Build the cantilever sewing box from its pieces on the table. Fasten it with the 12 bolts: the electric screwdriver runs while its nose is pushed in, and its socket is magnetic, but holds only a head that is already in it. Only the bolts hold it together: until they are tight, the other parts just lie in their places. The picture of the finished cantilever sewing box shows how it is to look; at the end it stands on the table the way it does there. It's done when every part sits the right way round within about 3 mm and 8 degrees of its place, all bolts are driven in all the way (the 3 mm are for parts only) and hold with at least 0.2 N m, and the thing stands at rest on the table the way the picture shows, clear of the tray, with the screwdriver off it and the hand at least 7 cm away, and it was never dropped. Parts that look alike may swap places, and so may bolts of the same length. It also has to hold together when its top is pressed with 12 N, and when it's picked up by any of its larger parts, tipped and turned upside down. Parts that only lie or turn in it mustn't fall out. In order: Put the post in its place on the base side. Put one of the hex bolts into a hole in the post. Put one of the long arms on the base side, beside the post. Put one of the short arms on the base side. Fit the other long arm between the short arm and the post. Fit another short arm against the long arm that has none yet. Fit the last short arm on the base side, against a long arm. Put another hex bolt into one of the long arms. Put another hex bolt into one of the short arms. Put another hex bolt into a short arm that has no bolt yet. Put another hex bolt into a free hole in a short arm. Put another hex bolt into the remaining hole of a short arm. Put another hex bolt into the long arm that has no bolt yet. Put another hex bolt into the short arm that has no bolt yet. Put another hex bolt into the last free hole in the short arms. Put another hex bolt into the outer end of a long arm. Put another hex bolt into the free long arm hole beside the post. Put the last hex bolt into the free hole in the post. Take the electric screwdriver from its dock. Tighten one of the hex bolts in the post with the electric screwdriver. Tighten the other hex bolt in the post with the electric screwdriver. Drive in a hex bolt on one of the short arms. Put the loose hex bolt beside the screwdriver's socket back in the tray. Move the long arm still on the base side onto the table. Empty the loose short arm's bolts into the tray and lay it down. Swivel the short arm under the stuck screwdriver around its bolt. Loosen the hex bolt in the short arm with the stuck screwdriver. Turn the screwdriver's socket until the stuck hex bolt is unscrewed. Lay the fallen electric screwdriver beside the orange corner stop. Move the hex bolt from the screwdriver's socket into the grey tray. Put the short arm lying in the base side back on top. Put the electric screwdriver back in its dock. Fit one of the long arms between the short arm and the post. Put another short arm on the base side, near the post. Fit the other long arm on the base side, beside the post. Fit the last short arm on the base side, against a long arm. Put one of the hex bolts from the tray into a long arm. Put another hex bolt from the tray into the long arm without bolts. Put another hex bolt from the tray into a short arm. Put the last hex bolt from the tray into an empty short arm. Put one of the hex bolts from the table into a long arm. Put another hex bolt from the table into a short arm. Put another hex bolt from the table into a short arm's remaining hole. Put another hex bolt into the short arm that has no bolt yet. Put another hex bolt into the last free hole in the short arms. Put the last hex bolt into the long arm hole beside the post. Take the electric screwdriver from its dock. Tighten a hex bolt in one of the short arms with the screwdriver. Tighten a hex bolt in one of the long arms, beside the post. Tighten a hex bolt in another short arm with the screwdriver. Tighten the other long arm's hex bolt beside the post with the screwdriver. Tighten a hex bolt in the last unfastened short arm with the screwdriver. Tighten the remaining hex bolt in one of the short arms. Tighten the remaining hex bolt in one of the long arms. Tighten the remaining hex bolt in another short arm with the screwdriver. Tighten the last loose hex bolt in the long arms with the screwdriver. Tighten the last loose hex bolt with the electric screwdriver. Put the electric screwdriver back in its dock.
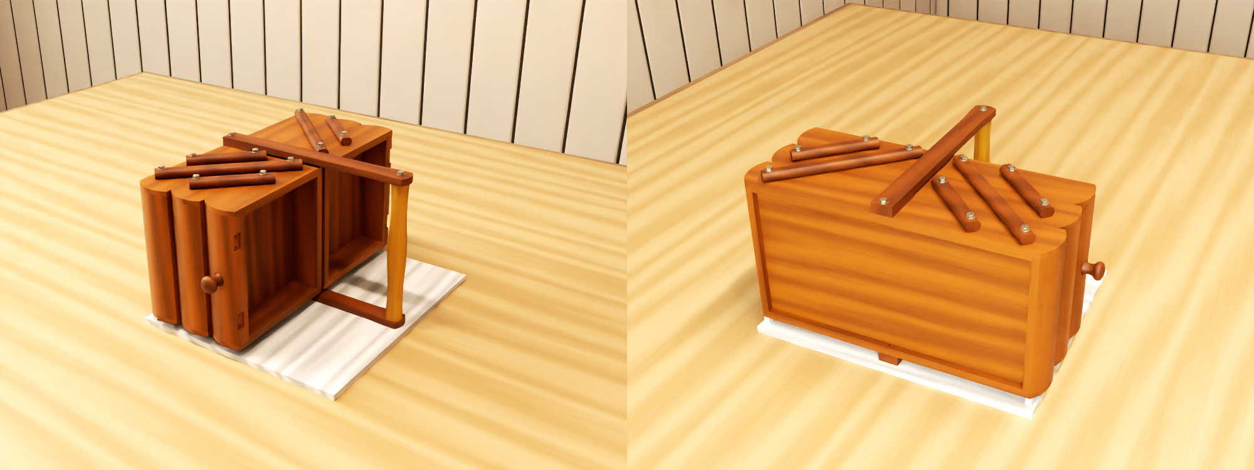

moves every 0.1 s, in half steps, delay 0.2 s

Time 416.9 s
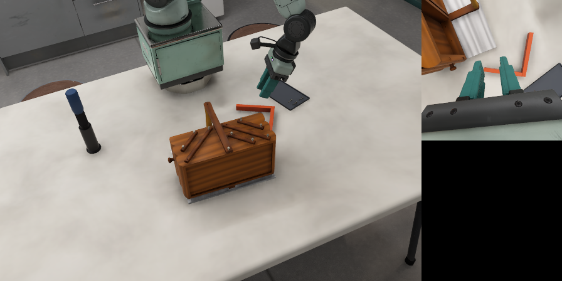C544 R527694498454588494483498599028e516581536

R549548567492472527500
R547548568489470527500
R549548567486470526500
R550546560485472525500
